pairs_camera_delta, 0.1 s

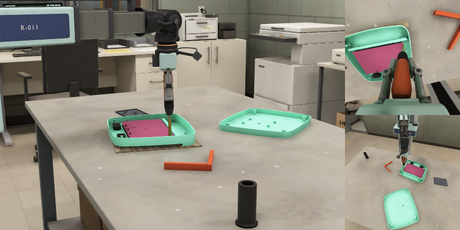R -13 -65 1575, 2 97 26, 6 26 -96, 30. Base. Camera 473, -1 -97 -23

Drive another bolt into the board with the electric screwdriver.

position x=+1 y=+8 z=+2 rotation rx=-2.4 ry=-0.4 rz=+1.9 grip=-9 | base forward=+0 left=+0 turn_left=+0.0
